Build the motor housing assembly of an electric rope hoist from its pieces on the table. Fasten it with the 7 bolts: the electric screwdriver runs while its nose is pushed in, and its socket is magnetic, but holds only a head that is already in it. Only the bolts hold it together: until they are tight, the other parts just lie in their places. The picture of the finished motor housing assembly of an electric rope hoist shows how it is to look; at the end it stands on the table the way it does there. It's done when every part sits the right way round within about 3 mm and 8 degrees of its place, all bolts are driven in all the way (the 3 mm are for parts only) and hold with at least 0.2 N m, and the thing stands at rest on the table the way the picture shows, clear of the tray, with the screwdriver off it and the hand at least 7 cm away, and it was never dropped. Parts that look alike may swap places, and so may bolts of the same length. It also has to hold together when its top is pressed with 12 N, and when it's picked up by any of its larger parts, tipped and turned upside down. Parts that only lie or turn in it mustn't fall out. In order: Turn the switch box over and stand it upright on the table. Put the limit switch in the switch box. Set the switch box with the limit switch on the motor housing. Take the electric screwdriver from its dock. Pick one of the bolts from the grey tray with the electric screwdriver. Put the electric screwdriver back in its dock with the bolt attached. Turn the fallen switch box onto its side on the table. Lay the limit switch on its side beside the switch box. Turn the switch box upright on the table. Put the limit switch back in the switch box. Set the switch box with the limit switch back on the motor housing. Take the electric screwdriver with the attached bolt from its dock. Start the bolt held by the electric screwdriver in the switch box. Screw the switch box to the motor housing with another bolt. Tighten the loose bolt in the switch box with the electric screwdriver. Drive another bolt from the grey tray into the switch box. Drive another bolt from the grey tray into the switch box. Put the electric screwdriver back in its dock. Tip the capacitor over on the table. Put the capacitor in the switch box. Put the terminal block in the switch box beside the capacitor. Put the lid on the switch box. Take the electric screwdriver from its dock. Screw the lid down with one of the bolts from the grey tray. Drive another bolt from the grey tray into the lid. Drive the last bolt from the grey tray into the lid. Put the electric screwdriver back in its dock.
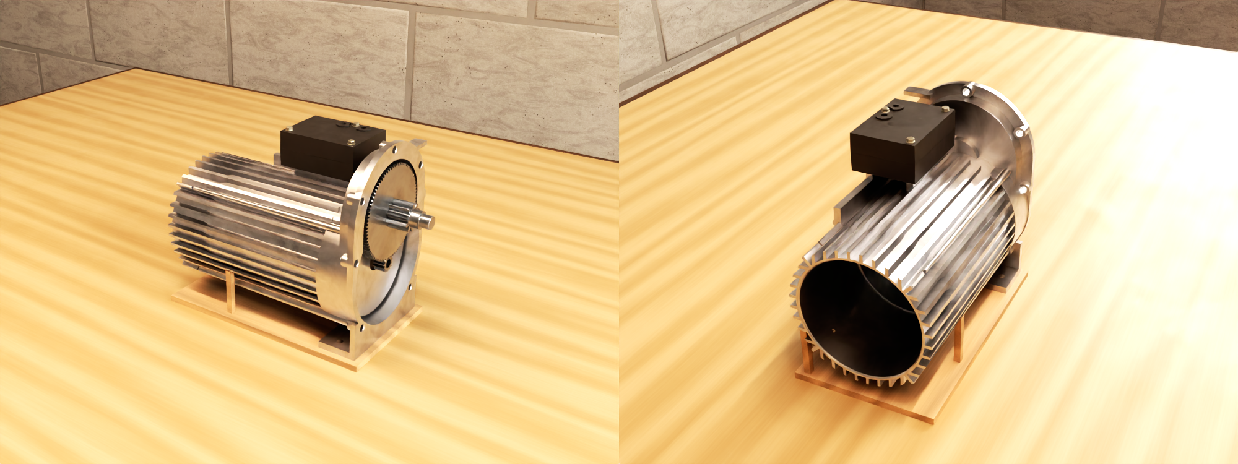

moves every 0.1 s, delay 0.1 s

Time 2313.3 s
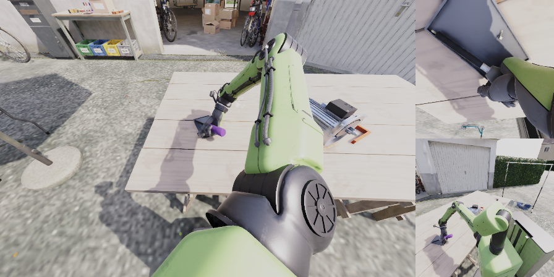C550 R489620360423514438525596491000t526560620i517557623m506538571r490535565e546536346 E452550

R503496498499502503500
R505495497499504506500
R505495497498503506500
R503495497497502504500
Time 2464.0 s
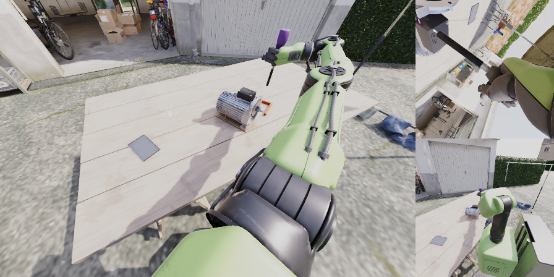C550 R563559420443509582419511442000t527562618i518551621m506538570r491535564e574549333 E452550

R481502509
R481502509
R482502509500501500500
R484505507
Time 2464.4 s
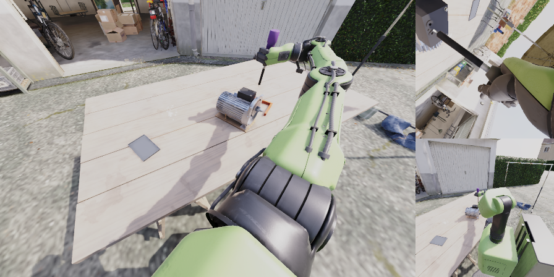C550 R555560425443509582419511443000t527562618i517551620m506538570r491535564e574549333 E452550

R486511503499499500500
R489512500
R494508499
R497503499500499499500
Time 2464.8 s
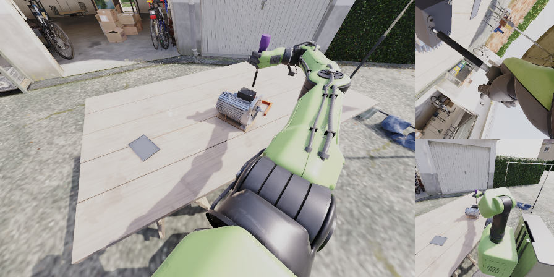C550 R549565426443509581419511442000t527562618i517551620m506538570r491535564e575551333 E452550

hold
R499499499
hold
R500499499499500500500
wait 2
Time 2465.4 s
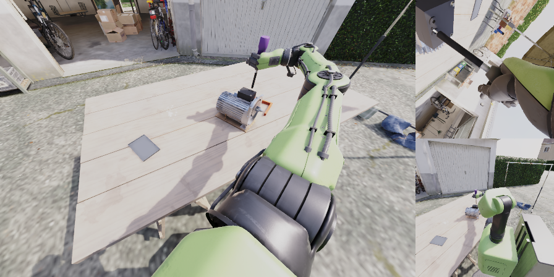C550 R549566426442509581419511442000t527562618i517551620m506538570r491535564e575552333 E452550

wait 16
Rt493519488
hold
hold
hold
hold
hold
hold
hold
hold
hold
hold
hold
hold
hold
R499500499
R499501499
hold
hold
hold
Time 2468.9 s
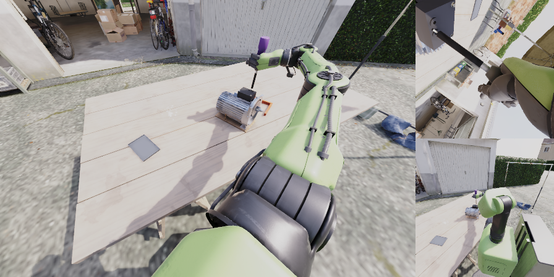C550 R549566426442509581420511442000t527563618i517551620m506538570r491535564e575552333 E452550

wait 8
R500500499
R500501499
R500502499
R499502499
R499502499
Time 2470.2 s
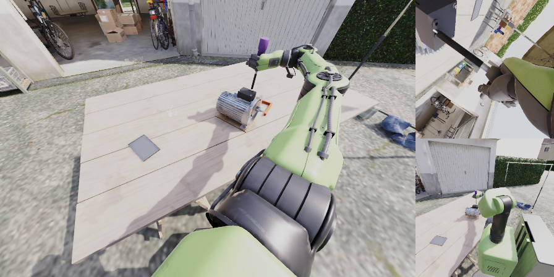C550 R549567426442509581419511442000t527562618i517551620m506538570r491535564e575552333 E452550

R500502500500500500500
hold
R500501500
hold
hold
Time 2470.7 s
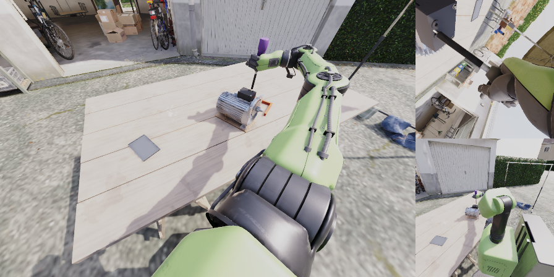C550 R549567426442510581420511442000t527562618i517551620m506538570r491535564e575552333 E452550

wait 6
R500499501
R500496501
R500496501
hold
R500498499500500500500
hold
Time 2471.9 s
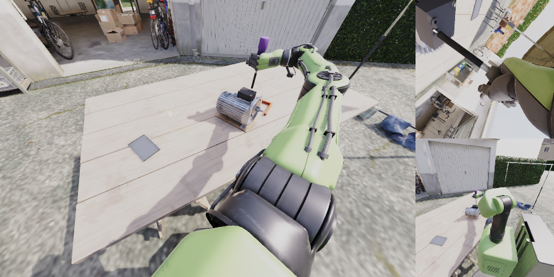C550 R549566427443509581419511442000t527563618i517551620m506538570r491535564e575552333 E452550

hold
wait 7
R499501499
R499502499
R499502499
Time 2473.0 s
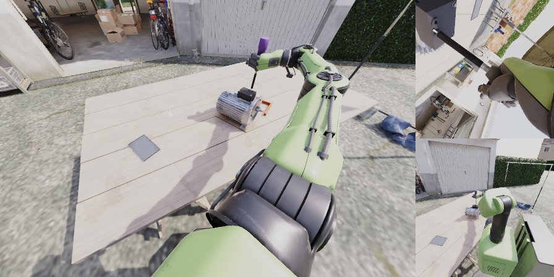C550 R549567426443509581419511442000t527563618i517551620m506538570r491535564e575552333 E452550

R500502499
R500502499
hold
hold
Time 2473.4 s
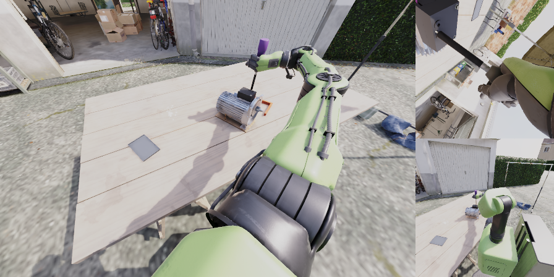C550 R549568426442509581419511442000t527563618i517551620m506538570r491535564e575553333 E452550

hold
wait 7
R499501500
R500502500
R500501500
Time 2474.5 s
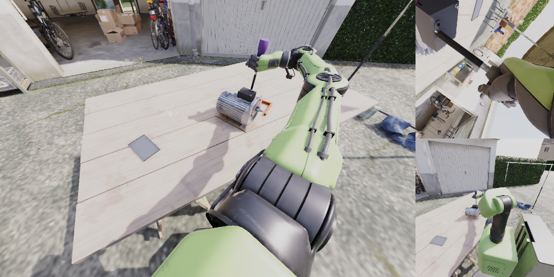C550 R549568426443509581419511442000t527563618i517551620m506538570r491535564e575553333 E452550

hold
hold
hold
hold
R500500500500500500500
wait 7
R499501501
R499503501
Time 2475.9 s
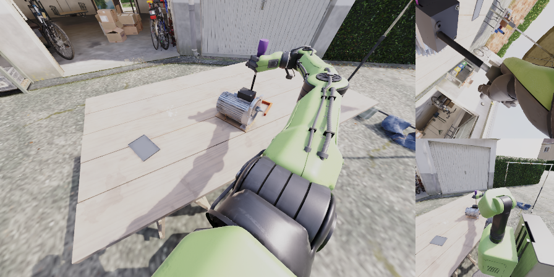C550 R549568427443509582419511442000t527563618i517551620m506538570r491535564e575553333 E452550

R500505501500501500500
R500507502
hold
hold
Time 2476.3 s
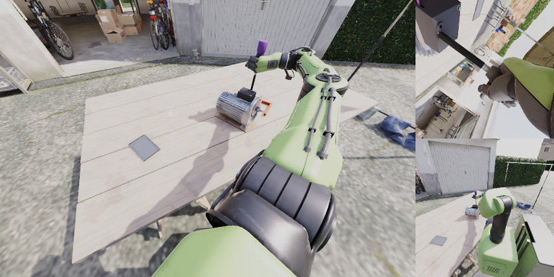C550 R549569427444510582419511443000t527563618i517551620m506538570r491535564e575554334 E452550

R500504501
hold
hold
hold
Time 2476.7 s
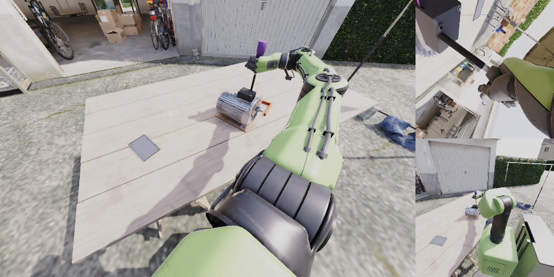C550 R549570427444510582419511443000t527562618i517551620m506538570r491535564e575553334 E452550

R500502501
R500499500
R500498500501499501500
R500499500
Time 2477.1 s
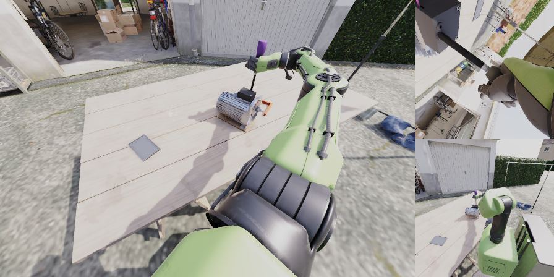C550 R549569427444511582419511443000t527562618i517551620m506538570r491535564e575553333 E452550

hold
R500500500
hold
R500500500
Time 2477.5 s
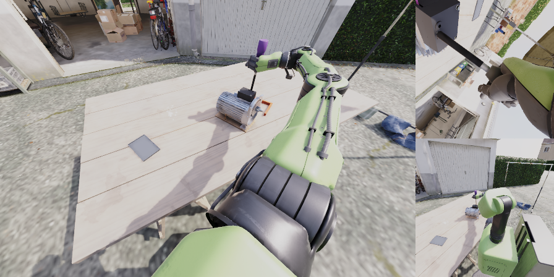C550 R549569427443510582419511442000t527563618i517551620m506538570r491535564e575553333 E452550

hold
hold
hold
hold
hold
